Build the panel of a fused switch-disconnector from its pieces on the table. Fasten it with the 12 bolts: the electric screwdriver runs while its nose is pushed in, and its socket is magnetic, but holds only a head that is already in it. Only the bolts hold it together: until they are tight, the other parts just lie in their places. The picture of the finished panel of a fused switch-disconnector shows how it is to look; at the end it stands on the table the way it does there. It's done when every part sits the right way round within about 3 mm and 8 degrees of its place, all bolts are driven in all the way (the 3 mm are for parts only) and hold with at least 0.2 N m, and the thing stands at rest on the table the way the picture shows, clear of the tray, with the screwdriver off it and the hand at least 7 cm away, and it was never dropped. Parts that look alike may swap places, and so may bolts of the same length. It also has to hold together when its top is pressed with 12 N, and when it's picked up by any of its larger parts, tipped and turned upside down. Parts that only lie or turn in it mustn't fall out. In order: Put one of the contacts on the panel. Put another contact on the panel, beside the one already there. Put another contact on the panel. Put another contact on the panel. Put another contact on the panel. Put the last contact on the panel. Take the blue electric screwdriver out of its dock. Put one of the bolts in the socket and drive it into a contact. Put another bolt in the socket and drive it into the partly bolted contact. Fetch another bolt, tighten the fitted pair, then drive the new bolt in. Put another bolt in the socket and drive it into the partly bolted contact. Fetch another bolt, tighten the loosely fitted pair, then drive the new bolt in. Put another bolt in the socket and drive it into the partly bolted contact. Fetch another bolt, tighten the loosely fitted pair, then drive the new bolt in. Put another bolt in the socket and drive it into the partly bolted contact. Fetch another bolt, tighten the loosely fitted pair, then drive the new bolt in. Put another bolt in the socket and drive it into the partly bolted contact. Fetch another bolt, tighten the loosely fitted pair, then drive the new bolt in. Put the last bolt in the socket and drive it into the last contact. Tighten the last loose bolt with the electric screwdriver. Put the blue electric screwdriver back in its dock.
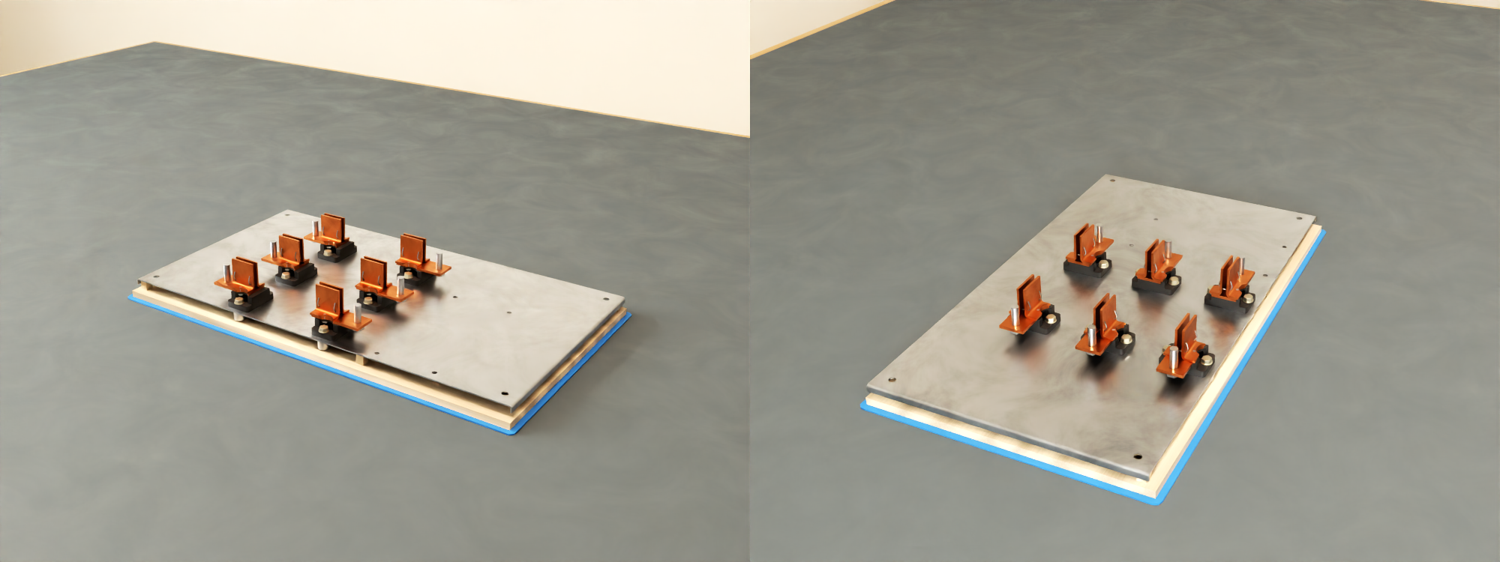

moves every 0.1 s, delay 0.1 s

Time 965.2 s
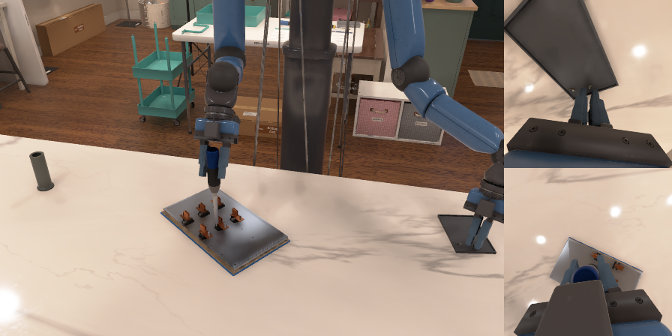C531 R482643472489585449403501524035e490607581 L641684459479595475575500434009e611602536

R500502500 L500502500
R500501500 L500502500
R501501501 L500503501
L500502500
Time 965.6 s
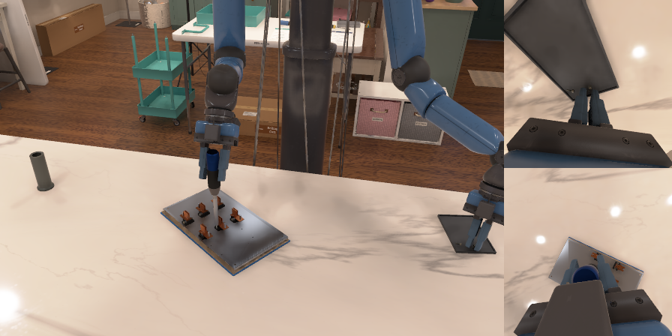C531 R482644472489585449403502524035e490607581 L641686459479595475576500435009e611602536

L500501500
R499499500 L500501500
hold
L500501501
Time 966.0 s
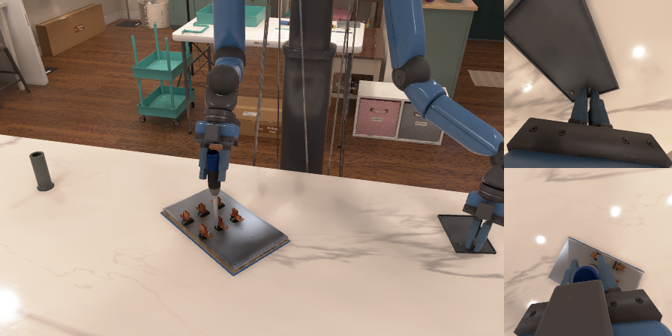C531 R482644472489585449403502524035e490607581 L641686459479595475576500435010e611602536

R501499500
R502499500
hold
hold
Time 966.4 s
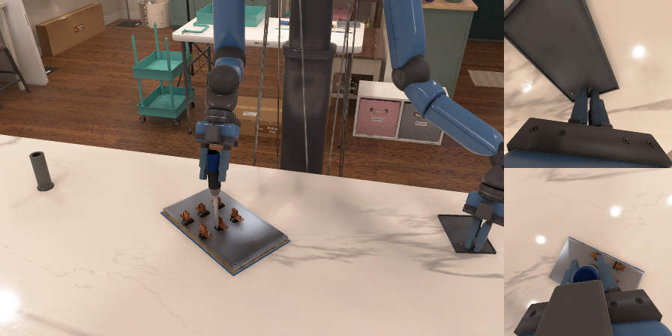C531 R483644472489585449403502524035e490607581 L641686459479594475576499435010e611602536

R500499501
R499500501
R498500501
hold
